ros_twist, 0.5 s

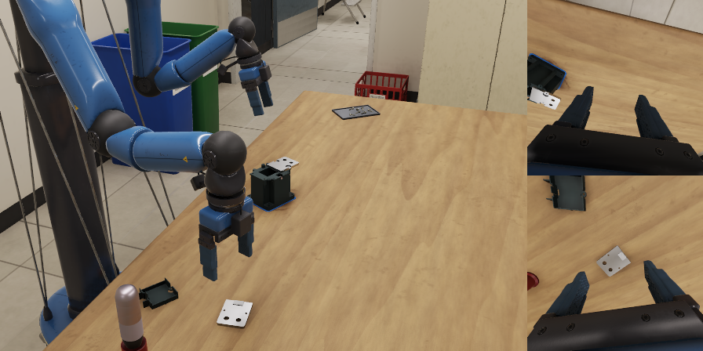R 564 -375 115, -2 0 -100, 32 95 -1, 86. L 385 271 173, 26 0 -96, 0 100 0, 66. Base. Camera 942 -1146 737, -33 83 -46, 93 36 -2

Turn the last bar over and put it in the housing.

right_twist: {linear: {x: 0.010, y: -0.008, z: -0.034}, angular: {x: 0.00, y: -0.01, z: 0.23}}
right_gripper: {position: 0.086}
left_twist: {linear: {x: 0.000, y: 0.000, z: 0.000}, angular: {x: 0.00, y: 0.00, z: 0.00}}
left_gripper: {position: 0.066}
cmd_vel: {linear: {x: 0.000, y: 0.000}, angular: {z: 0.000}}
